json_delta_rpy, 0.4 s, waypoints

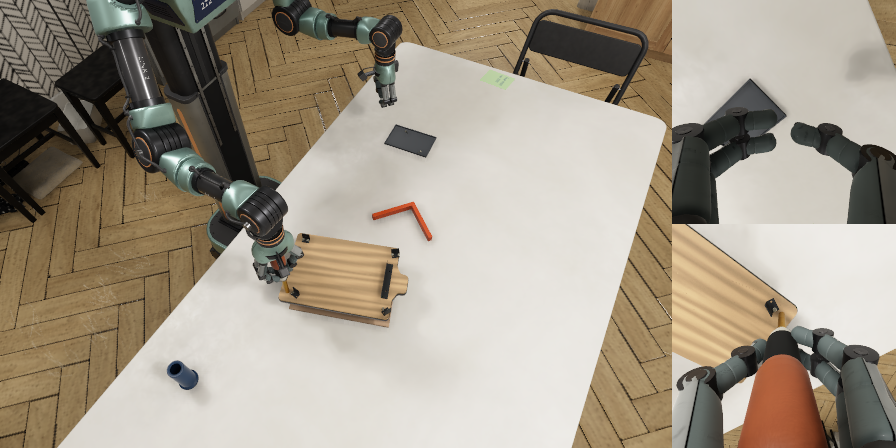R 517 -428 200, -2 -1 -100, -53 -85 2, 18, tips 0 -22 145, 12 14 146, -12 13 146. L 423 253 135, 0 1 -100, -76 66 1, 11, tips 0 14 130, 12 -14 131, -12 -14 131. Base. Camera 909 -742 1088, -32 45 -83, 85 52 -5

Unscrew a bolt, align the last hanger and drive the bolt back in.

{"right": {"position": {"x": -0.9, "y": -0.4, "z": 0.8}, "rotation": {"roll": 0.0, "pitch": -0.1, "yaw": 24.2}, "grip": 0.03, "thumb": {"thumb_x": 0.0, "thumb_y": 31.2, "thumb_z": -15.2}, "index": {"index_x": 0.0, "index_y": -24.9, "index_z": -12.9}, "middle": {"middle_x": 0.0, "middle_y": -26.9, "middle_z": -14.0}}, "left": {"position": {"x": -0.1, "y": 0.4, "z": 0.0}, "grip": 0.08, "index": {"index_x": 0.0, "index_y": -0.1, "index_z": 0.0}, "middle": {"middle_x": 0.0, "middle_y": 0.6, "middle_z": 0.4}}, "base": {"forward": 0.0, "left": -0.1, "turn_left": 0.0}}
